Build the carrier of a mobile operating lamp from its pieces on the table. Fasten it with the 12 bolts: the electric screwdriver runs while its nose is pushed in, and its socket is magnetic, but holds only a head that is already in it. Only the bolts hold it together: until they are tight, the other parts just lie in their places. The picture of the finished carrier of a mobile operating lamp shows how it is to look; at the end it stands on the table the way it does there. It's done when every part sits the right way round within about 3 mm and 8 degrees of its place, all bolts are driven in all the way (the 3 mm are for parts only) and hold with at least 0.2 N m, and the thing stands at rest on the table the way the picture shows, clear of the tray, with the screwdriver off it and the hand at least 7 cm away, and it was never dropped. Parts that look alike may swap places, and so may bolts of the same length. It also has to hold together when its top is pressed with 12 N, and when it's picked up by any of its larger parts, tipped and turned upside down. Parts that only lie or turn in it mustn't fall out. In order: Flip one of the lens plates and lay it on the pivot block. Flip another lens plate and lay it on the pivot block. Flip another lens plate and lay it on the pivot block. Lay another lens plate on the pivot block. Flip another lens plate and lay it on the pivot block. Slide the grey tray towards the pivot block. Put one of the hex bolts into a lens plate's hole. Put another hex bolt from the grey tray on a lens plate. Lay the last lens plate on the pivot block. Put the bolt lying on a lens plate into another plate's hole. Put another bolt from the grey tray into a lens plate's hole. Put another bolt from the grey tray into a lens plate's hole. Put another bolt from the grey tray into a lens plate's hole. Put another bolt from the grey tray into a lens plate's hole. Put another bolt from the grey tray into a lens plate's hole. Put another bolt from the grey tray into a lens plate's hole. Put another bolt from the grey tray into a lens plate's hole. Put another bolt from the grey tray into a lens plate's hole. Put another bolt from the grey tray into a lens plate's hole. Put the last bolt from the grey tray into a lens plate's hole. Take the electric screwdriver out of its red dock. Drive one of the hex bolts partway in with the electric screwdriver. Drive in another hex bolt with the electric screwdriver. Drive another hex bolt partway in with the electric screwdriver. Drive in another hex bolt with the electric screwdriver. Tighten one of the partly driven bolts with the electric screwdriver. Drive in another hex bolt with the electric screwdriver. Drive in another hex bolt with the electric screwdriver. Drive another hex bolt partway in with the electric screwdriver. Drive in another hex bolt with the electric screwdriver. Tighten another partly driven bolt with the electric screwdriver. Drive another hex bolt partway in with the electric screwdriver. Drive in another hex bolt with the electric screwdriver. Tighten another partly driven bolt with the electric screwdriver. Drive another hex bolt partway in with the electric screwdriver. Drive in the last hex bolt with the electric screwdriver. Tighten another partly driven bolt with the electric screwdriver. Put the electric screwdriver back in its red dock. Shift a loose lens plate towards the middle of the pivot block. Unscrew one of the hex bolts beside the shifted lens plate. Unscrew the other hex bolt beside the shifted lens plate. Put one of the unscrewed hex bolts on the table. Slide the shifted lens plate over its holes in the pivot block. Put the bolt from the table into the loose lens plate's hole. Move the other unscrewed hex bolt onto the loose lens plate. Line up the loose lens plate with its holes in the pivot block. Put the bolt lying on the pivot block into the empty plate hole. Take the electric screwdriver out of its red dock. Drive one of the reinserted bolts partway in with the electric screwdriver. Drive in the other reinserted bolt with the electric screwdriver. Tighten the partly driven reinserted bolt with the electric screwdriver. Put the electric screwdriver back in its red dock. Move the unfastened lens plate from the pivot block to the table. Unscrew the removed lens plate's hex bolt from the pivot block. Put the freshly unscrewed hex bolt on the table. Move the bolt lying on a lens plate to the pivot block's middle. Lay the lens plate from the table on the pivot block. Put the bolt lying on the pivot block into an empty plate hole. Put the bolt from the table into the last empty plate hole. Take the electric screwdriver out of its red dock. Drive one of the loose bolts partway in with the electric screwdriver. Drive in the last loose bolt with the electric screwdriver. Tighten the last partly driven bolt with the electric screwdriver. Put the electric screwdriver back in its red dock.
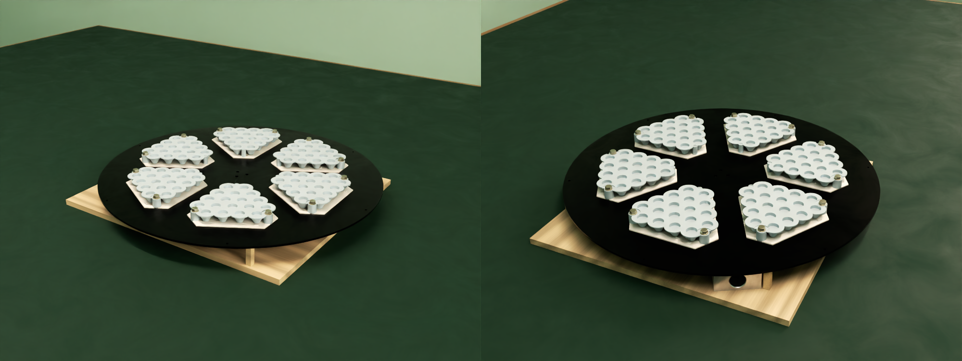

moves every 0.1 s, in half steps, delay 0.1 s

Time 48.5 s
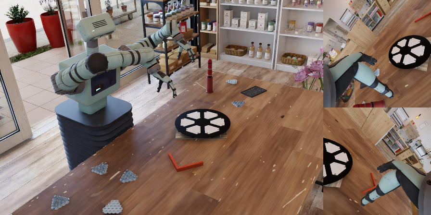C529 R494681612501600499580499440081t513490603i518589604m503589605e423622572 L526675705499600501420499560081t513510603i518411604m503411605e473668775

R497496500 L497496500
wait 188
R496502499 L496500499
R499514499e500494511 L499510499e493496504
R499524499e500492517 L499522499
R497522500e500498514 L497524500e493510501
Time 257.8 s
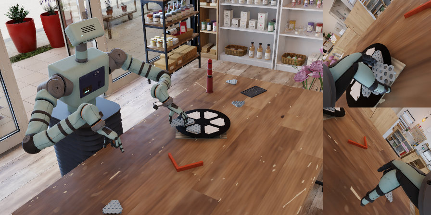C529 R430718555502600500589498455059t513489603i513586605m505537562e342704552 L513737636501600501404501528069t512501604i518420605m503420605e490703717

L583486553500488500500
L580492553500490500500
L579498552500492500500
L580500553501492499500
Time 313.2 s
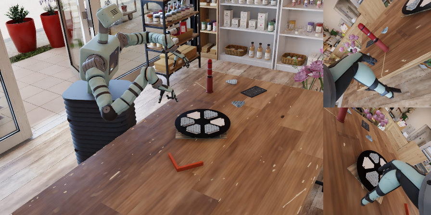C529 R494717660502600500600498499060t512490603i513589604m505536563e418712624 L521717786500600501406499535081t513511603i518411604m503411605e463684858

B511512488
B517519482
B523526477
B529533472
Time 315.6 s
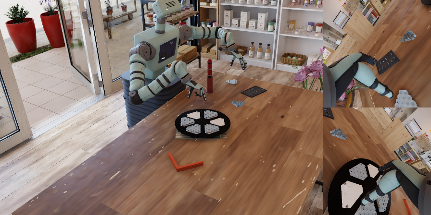C529 R535718663502600500589498454060t512490603i513589604m505536563e451712665 L616716764500600502432499573081t513511603i518411604m503411605e596684856

hold
hold
hold
hold
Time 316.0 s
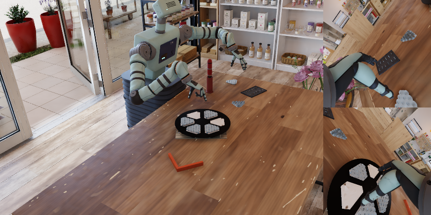C529 R536718663502600500589498454060t512490603i513589604m505536563e451712665 L616717764500600502432499573081t513511603i518411604m503411605e596684856

hold
hold
hold
R504498504500498500500
R517500511500494500500
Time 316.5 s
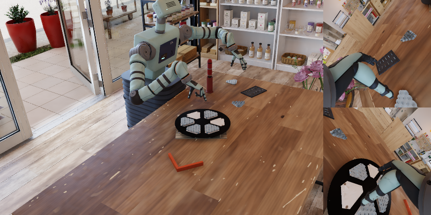C529 R536718663502600500589498455060t512490603i513589604m505536563e451712665 L616717764500600502432499573081t513511603i518411604m503411605e595684855

R535506522500488500500
R559510537499482499500
R576514549499476499500e576520518
R583516550500472500500
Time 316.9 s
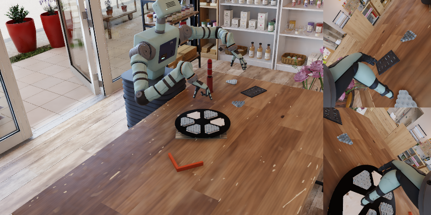C529 R548721671501600500594499467060t512490603i513589604m505536563e463714667 L616717764500600502432499573081t513511603i518411604m503411605e596684855

R584518549501472499500
R582518549500472497500
R582520549500472497500
R580520548500474497500e573506538
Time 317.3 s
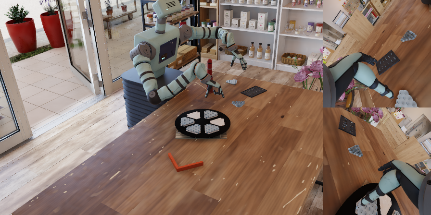C529 R567726681501600500599499488060t512490603i513589604m505536563e480716672 L616717764500600502432499573081t513511603i518411604m503411605e596684856

R580520548500474497500
R579526549499478499500
R576532549499480499500
R574536547500482497500
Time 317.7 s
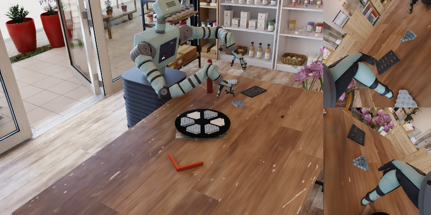C529 R585732692501600500600499506060t512490603i513589604m505536563e495715681 L616717764500600502432499573081t513511603i518411604m503411605e595684856

R574538545500484497500
R573536543500484497500
R565532540500486497500
R545522529500490497500e538478524
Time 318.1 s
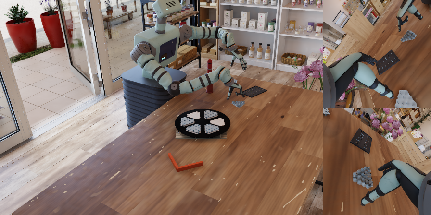C529 R601741701501600501598499518060t512490603i513589604m505536563e508711691 L616717764500600502432499573081t513511603i518411604m503411605e595684856

R524512516
R507504504500498497500e510488502
hold
R497496500
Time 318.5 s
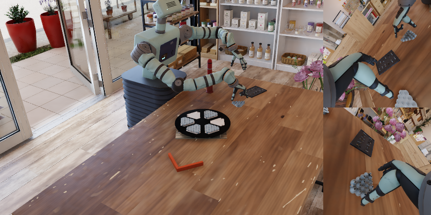C529 R604743703501600500598498521060t512490603i513589604m505536563e510709691 L616717764500600502432499573081t513511603i518411604m503411605e595684856

hold
hold
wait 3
Rt500501500i500499500
R497498500t500506501i500494501
